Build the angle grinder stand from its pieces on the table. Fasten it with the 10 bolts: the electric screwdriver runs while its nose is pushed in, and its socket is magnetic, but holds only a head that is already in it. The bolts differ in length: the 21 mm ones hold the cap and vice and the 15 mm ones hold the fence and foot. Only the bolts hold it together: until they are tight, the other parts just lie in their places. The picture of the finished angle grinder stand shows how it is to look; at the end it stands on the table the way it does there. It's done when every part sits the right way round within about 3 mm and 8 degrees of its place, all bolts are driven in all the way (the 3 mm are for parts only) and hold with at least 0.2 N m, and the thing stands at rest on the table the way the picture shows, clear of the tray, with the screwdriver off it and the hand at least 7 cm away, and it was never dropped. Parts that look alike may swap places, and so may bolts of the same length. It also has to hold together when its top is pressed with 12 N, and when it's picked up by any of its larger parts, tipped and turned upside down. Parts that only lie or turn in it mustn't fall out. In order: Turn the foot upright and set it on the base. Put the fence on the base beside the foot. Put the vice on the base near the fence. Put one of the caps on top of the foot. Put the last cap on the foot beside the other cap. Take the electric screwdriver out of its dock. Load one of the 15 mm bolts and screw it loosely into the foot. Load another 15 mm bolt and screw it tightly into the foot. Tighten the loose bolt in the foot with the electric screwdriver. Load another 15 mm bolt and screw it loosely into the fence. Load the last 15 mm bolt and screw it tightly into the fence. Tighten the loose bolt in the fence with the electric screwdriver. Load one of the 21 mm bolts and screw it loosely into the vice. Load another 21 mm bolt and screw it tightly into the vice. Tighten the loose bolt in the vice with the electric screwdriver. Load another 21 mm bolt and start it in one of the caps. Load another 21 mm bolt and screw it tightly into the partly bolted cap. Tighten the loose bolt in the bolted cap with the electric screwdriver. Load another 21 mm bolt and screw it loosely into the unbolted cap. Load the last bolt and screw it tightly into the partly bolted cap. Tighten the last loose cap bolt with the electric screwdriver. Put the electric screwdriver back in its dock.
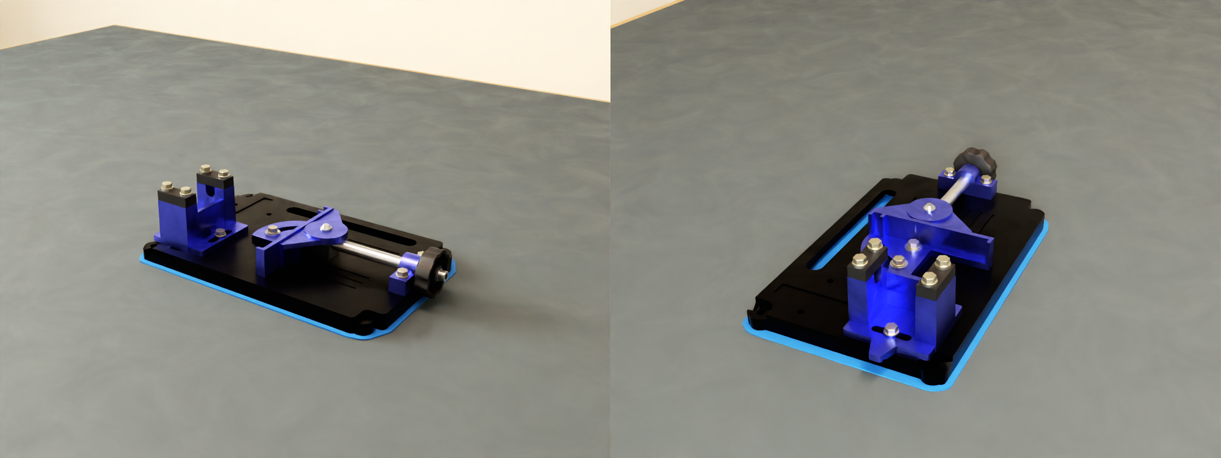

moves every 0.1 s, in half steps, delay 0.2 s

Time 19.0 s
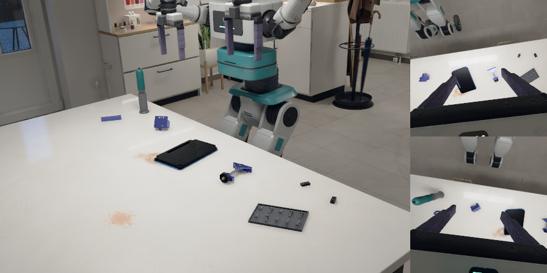C522 R461605712499600499561500421128e438557781 L530588625502600496559496419128e592533662

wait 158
L502500499 B500500502
R503500497500498500500 L508500498500498500500 B500500508
R508500490500496500500 L519500498500496500500 B500500517
R516500482500494500500 L531500497500494500500 B500500526
R519500478500494500500 L538500496500494500500 B500500534
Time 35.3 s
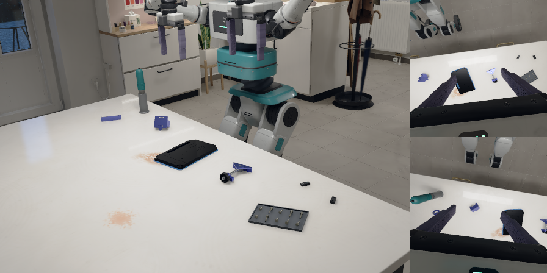C522 R462605710499600499563500422128e438557779 L534588624502600496561496421128e593533662

R519500478500494500500 L539500498500494500500 B500500541
R519500480500494500500 L538500500500494500500 B500500548
R518500483500492500500 L537500503500494500500 B500500554
R519500484498494501500 L535500504502492499500 B500500560
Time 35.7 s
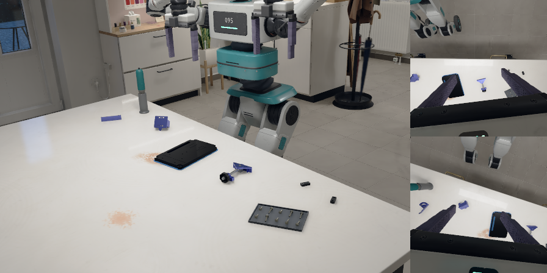C522 R474605697500600499574500433128e442556764 L559588624502600496573496432128e611536668

R518500487498494501500 L531500505 B500500566
R516498488500494500500 L528500507500496500500 B500500571
R516498491500496500500 L526500508500494500500 B500500575
R515500493498496501500 L523500507 B500500578
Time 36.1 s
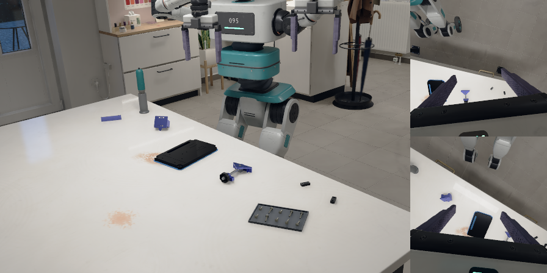C522 R495605681500600499588500453128e450556742 L595588631503600497587496451128e635539683

R511500495498496501500 L516500506499496498500 B500500580
R510500498 L510498507 B500500581
R506500499 L507498506 B500500581
L506500504502500499500 B500500581
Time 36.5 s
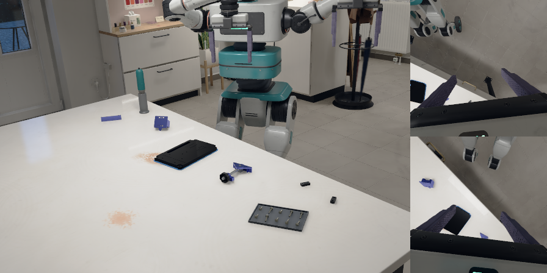C522 R523605671500600499598500478128e464556719 L632588648504600498597496476128e658542709

L501500502 B500500580
L497500497 B500500578
R496500500 L495500494 B500500574
R491500500500502500500 L491500491500502500500 B500500570
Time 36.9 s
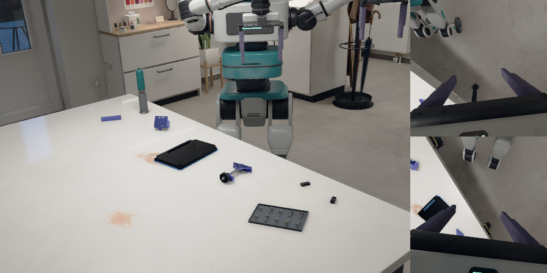C522 R551605668500600499600500503128e482556700 L662588674504600499600496501128e672542739

R487500500 L488498488500504500500 B500500566
R486500498500504500500 L488498484500504500500 B500500561
R483500497500504500500 L487500482500504500500 B500500554
R480500496500504500500 L485500478500504500500 B500500548
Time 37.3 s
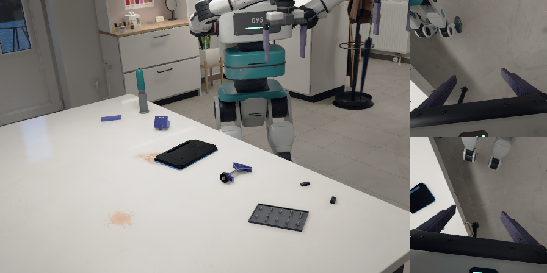C522 R572605670500600499597500522128e499556687 L680588697504600500598496520128e677541765

R478500495499506498500 L483500473500506500500 B500500541
R477500493500506500500 L484500470500506500500 B500500533
R476500491502508499500 L483500468501506497500 B500500525
R474502492502508499500 L482500466499508498500 B500500517
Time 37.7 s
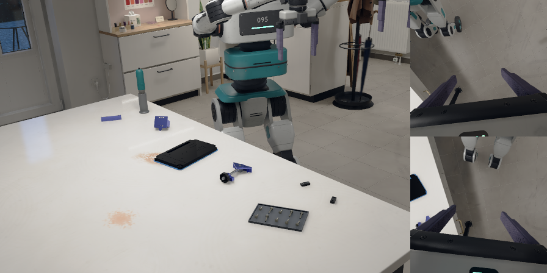C522 R582605673500600498595500532128e509556680 L687588711504600500595496530128e676538780

R472500491500506500500 L482500466500508500500 B500500508
R474500492500506500500 L484498465500506500500 B504500502
R477500493500506500500 L484500470500506500500 B513500500
R486502493 L490502478 B526500500
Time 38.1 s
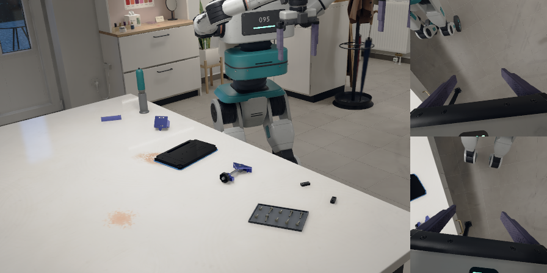C522 R581605673501600499595500531128e509557676 L687588710504600501596496529128e673535781

R495502494501502502500 L498502486500502500500 B539500500
R498502496 L500502491 B550500500
B557500500
B560500500
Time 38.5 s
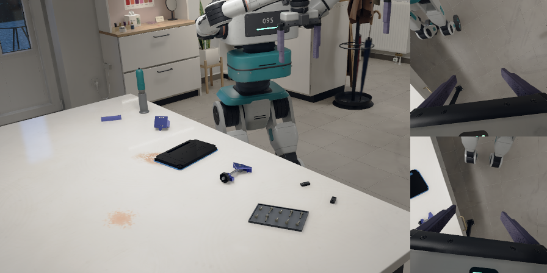C522 R582605659500600499596500528128e509557666 L688587693505600500596495526128e675533766

B561500500
R500500500 B560500500
B556500500
B548500500
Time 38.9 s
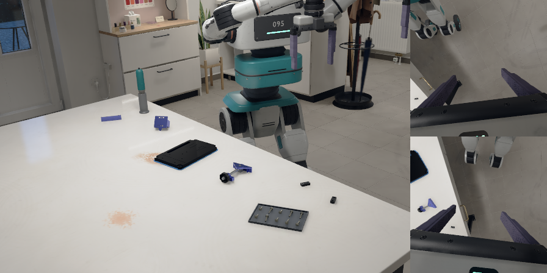C522 R589605634500600499596500528128e516557641 L695588667505600500596495526128e682533741

B537500500
B526500500
B513500500
L498498501 B503500498
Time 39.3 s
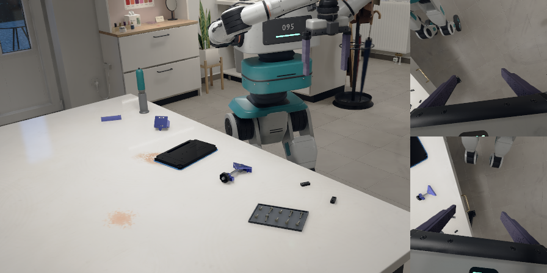C522 R594605614500600499596500528128e522557620 L701588648504600501596495526128e688533720

R495498503499502498500 L495498498500502500500 B500500492
R486498498499504498500 L489498485500504500500 B502500483
R478502490500506500500 L484502470500506500500 B504500474
R473502490502508499500 L480502465500508500500 B505500467
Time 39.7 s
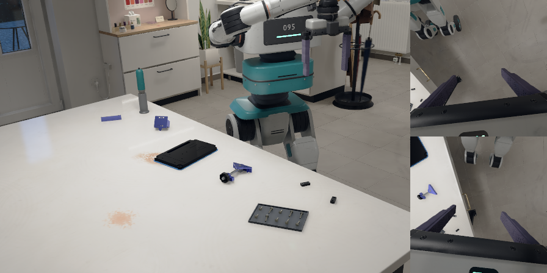C522 R592604613501600499597500526128e521557617 L700588644504600501597496524128e689533715

R472500496500508500500 L479498468500508500500 B506500459
R473498499500506500500 L478498471500506500500 B508500452
R474500497501506502500 L478500471500506500500 B509499445
R476502496501506502500 L478502472498506501500 B509499440
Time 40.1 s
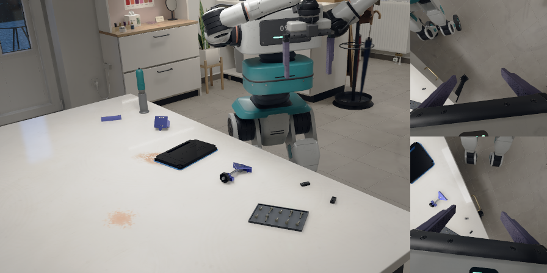C522 R575605607500600498600500510128e506557620 L686588621504600500600496508128e685531696

R478500501500506500500 L477500478497506499500 B509499434
R480498505500506500500 L479498483497506499500 B510500429
R481500502500504500500 L480500485500504500500 B511500425
R486500502500504500500 L483500486500504500500 B511499423
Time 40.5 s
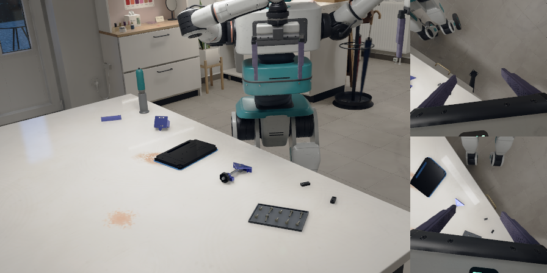C522 R550605604500600499599500486128e485558629 L660588591504600498599496484128e676530665

R488500503 L485500491 B511499421
R491498504500502500500 L488498497500502500500 B512499419
R493500503 L492500497500502500500 B512499418
L494502496 B512499419
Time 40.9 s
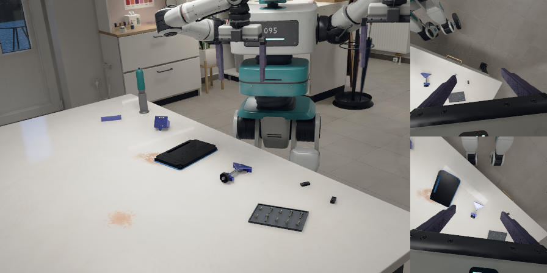C522 R521605607500600499592500460128e465558647 L624588565504600498591496459128e658530634

B511499420
R502498499 L503498503 B511499422
R505498497 L510498502 B511499425
R508500494500498500500 L513500500498498501500 B510500429
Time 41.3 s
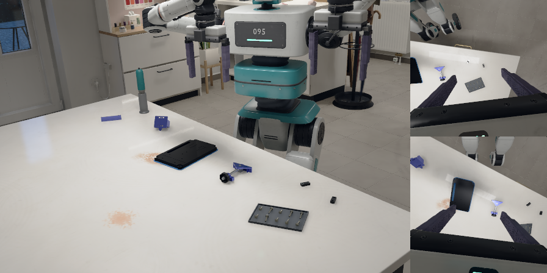C522 R495605617499600499579500439128e450558670 L584588550503600497577496437128e633530608

R509500491 L517500499500496500500 B509500434
R511500490500496500500 L521500502500496500500 B509499439
R510500489500496500500 L522500501500496500500 B508499445
R509500487500496500500 L525500497500496500500 B507500452
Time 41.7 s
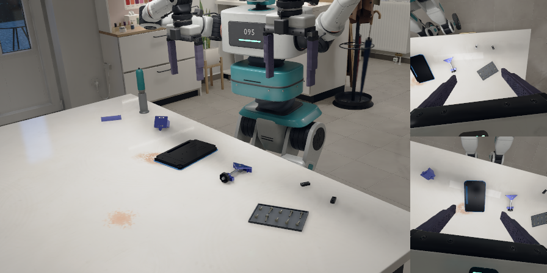C522 R477605628499600499565500424128e444558690 L552588545503600497564496423128e610530591

R514500483500494500500 L531500497500494500500 B506500459
R518500481500494500500 L535500495501494502500 B505500466
R515500480500494500500 L532500494501494502500 B504500474
R515500480501492502500 L535500495500492500500 B502500482
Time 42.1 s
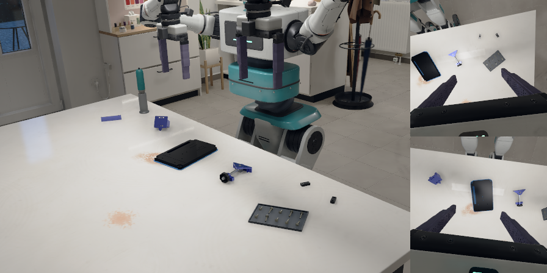C522 R468605635500600499557499418128e443558702 L534588545502600496556496417128e596531583

R516500477501492502500 L539500493500492500500 B501500491
R516498477500492500500 L541500494500492500500
R515498480500494500500 L535500495500494500500
R509500487500496500500 L522500496500496500500
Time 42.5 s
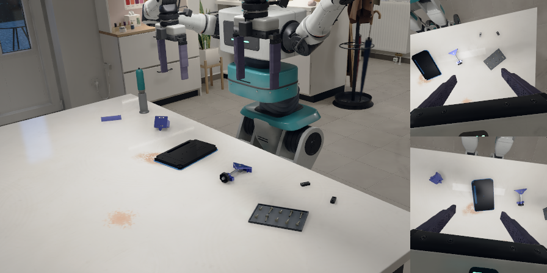C522 R467605634499600499558500419128e445557703 L534588544502600496556496418128e595532580

R504500494 L511500499
hold
hold
R502500499 L502500499
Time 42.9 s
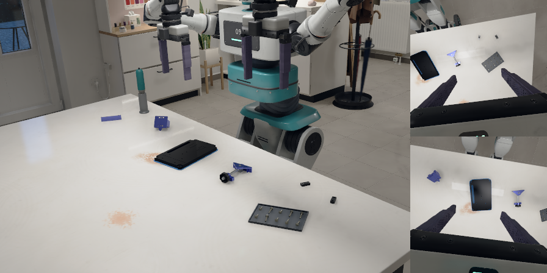C522 R469605631499600500560500420128e447557700 L539588544502600496559496419128e600534580

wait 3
R499502503500502500500
R495508509500510500500e495492513
R493516519500520500495e490486527
R489522529500530500500
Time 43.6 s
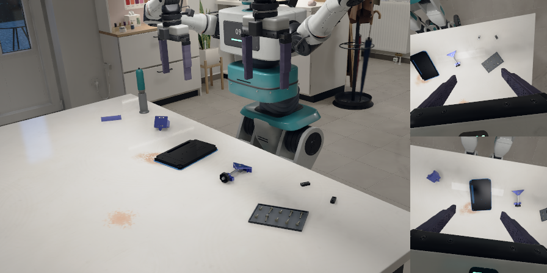C522 R470605631499600499560500420128e447557700 L539588544502600496559496419128e601534580

R484530538500540500491
R481538544500548500500
R478542552500554500496
R479542556501558497500
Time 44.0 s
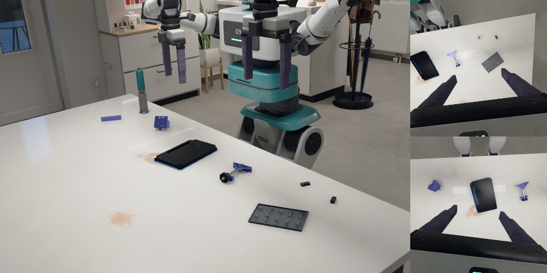C522 R467610637499600499541500409119e444557707 L539588544502600496559496419128e601534580

R479542556501558497496e479512560
R477542555500558500500
R477542555500558500496
R478544557502558499500
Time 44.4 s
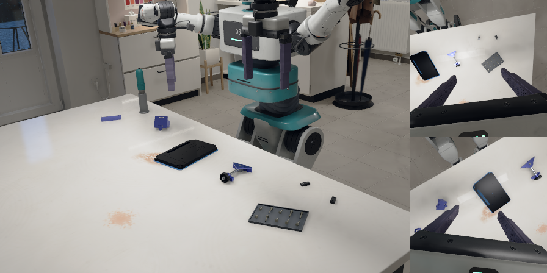C522 R462619649500600500499500400111e438560720 L539588544502600496559496419128e601534580

R478546557502558499496
R477544555500558500500
R478544557500558500495
R479544556500558500500
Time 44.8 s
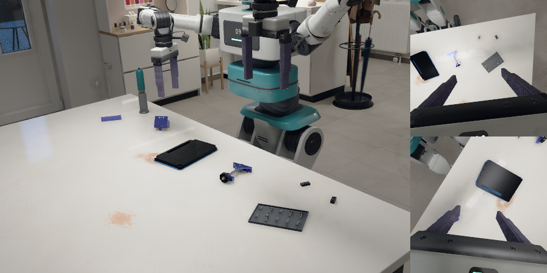C522 R457629661499600500456500410103e435564734 L539588544502600496559496419128e601533580

R479544556502558499496
R479542556502558499500e506514561
R478544557500558500496
R479542554500558500500
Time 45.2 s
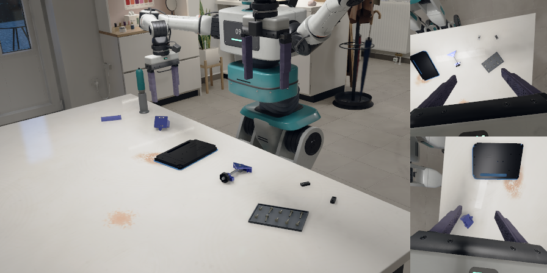C522 R452639673500600500421500438094e435569747 L539588544502600496559496419128e601533580

R479544554500558500496
R480544553500556500500
R480542553500554500497
R482536546500546500500
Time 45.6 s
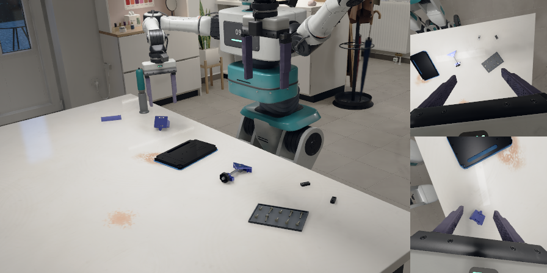C522 R447648685500600500402500479086e438574761 L539588544502600496559496419128e600534580

R484528538502538499500
R490522527502530499500
R493516519501520502500
R496508511501510502500
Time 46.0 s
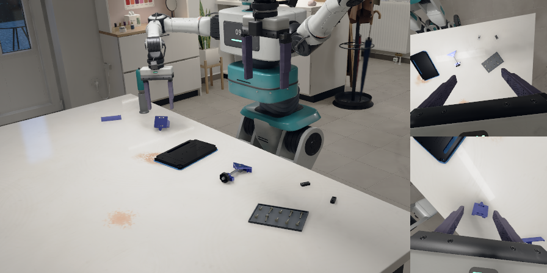C522 R443656695501600500401501514083e442578771 L539588544502600496559496419128e600534580

R499502503500502500503
R500500500500500500500
hold
hold
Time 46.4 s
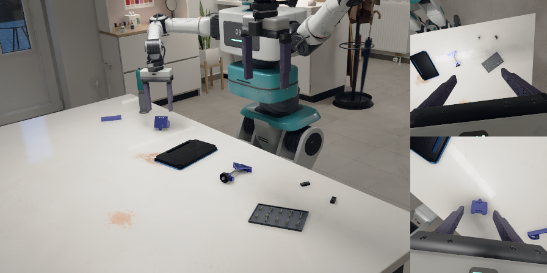C522 R442658698500600500403500524083e443578773 L539588544502600496559496419128e600534580

R500498500500500500496
hold
hold
R500500500500500500506
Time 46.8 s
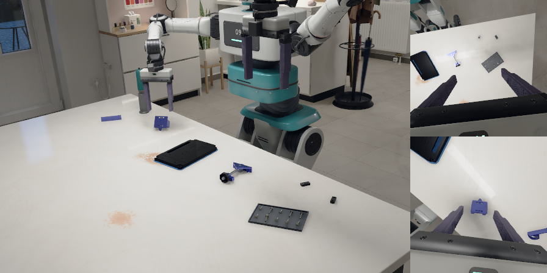C522 R442658698500600500403500524086e443578773 L539588544502600496559496419128e600534580

hold
hold
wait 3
R498508501500498500500
R497520503
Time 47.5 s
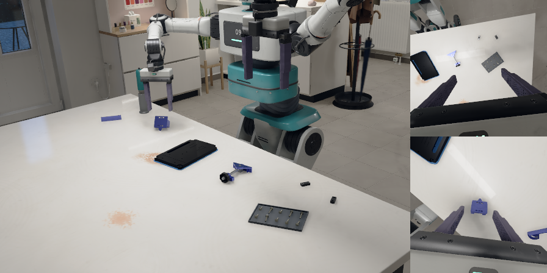C522 R442658698500600500403500524082e443578773 L539588544502600496559496419128e600534580

R498532505500498500500e499502498
R497542503500498500500
R499544503
R501536502
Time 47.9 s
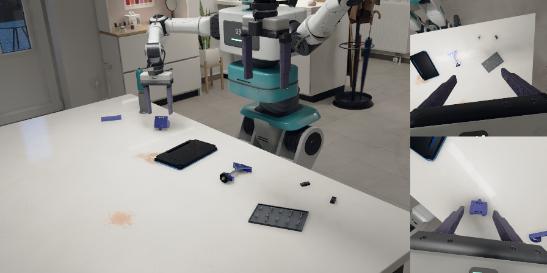C522 R442663699500600500403500523082e443579773 L539588544502600496559496419128e601533580

R500522500
R500510500
hold
hold
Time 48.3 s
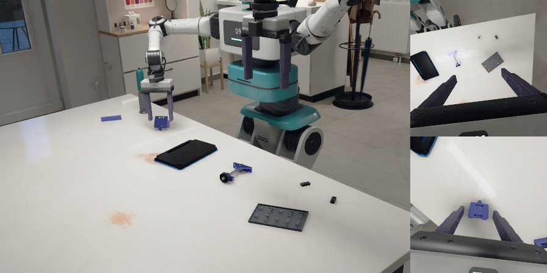C522 R442670699501600500403500522082e442581772 L539588544502600496559496419128e601533580

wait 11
R500500500500500500460
R500500500500500500460
R500500500500500500460
hold
R500500500500500500460
R500500500500500500460
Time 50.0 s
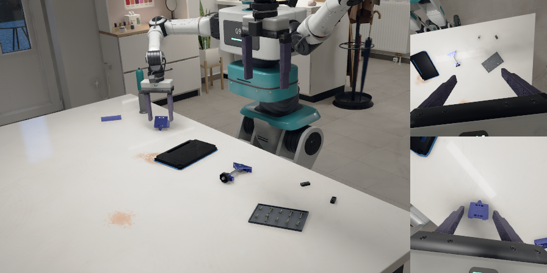C522 R442670699500600500403500523081e442581772 L539588544502600496559496419128e601533580

R500500500500500500490
R500500500500500500490
R500492500500500500490
R499478498
R502468490497506499500
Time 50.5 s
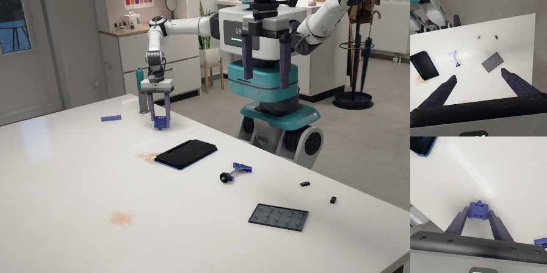C522 R442670699500600500403500523057e442581772 L539588544502600496559496419128e601533580

R509468476492518497500
R513472461484532494500
R518476448479540492500
R522480442477544489500
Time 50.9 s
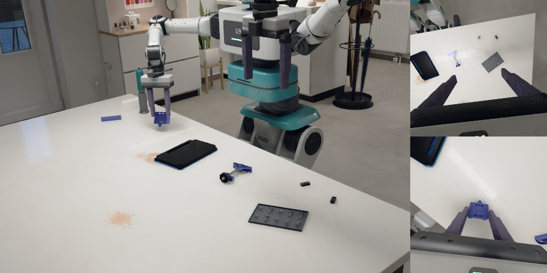C522 R443664695502600496405503532057e443580773 L539588544502600496559496419128e601533580

R522480439475546485500
R522478437475548485500
R521476440476546482500e499496498
R522476439477544480500
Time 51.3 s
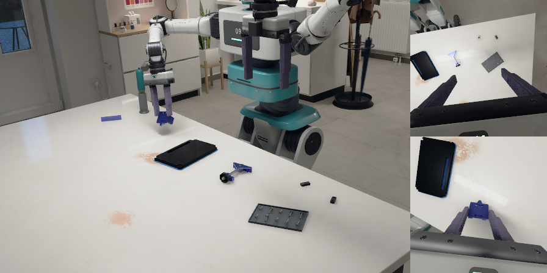C522 R447659682506597477422519560057e443580773 L539588544502600496559496419128e601533580

R522474439478544477500
R522476439478544475500
R522476439478544472500
R523476441479542470500
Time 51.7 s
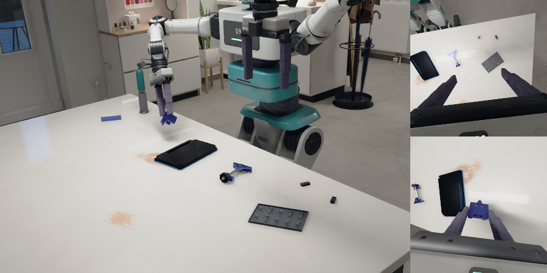C522 R452654669510590459451541577057e442580772 L539588544502600496559496419128e601533580

R522474439479540468500
R521474440479538468500
R520476442480538465500
R522474442481536463500e493508485
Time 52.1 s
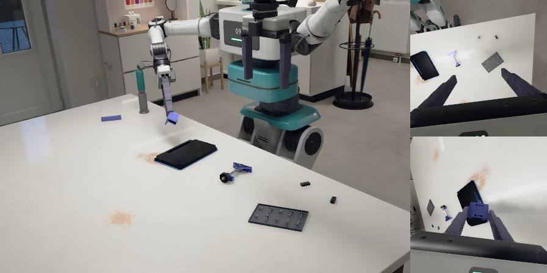C522 R457648655514580441488560579057e441583770 L539588544502600496559496419128e601533580

R524474443482534462500
R522472443482532462500
R521472444483530459500
R517474450484526461500
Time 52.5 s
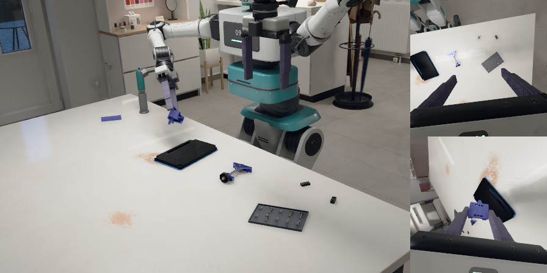C522 R462643642517566427527569568057e440585767 L539588543502600496559496419128e600534580

R516478458487520466500
R514482467488514475500
R511488475492510482500
R507492486495508489500
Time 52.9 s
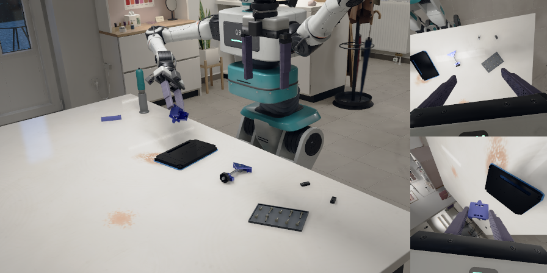C522 R466637631519552417556564553057e439590762 L539588544502600496559496419128e600534580

R502496495497504495500
hold
hold
hold
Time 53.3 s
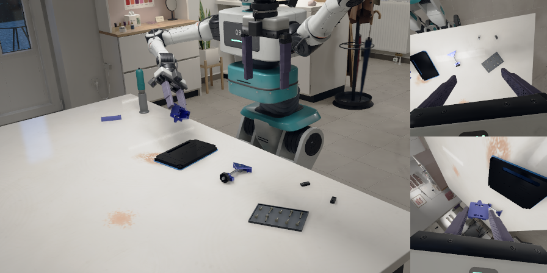C522 R468636629519548414563561548057e439593761 L539588544502600496559496419128e600534580

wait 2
L499502498500502500500
L500506496499504503500
L500510491499508507500e514502498
L500516485497512508500
L501520482496514511500e522510499
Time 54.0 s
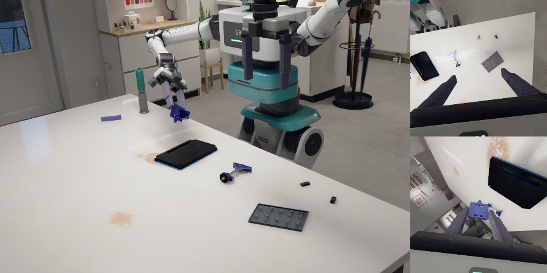C522 R467636629519548414563561548057e439593761 L539588543501600496557496418128e601534580

L499526478495518513500
L496530478494522516500e530518497
L494536477492526517500e533518500
L491538476490530520500e537526498
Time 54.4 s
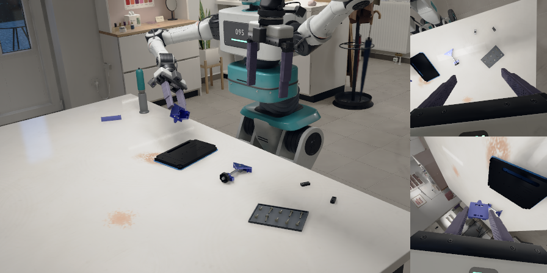C522 R467636629519548415563561548057e439593761 L539593539492600494548498412128e606537579

L486542475486532522500e539534498
L483546477485536525500e539538498
L476550482483540525500e538544496
L467554486479542527500e538550496
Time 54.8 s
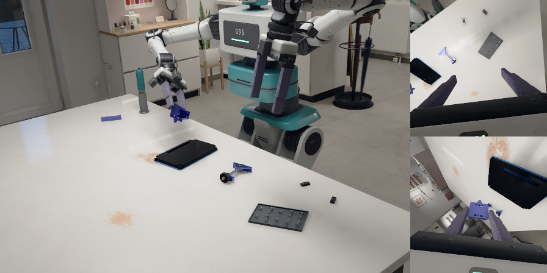C522 R467636629519548415563561548057e439593761 L536602533476597490528497404128e613542579

L459560492476544529500e537558494
L453568502472546530500e536568492
L446578512469546532500e532578492
L437586525468544535500e523586494
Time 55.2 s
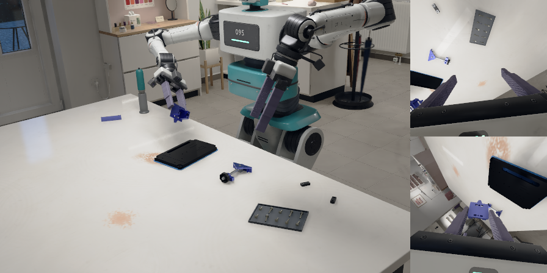C522 R467636629519548414563561548057e439593761 L529614529453588487498485401128e621553578

L428588540465544534500
L421580552457544535500
L418556547443542533500
L427524523429538528500e492570497
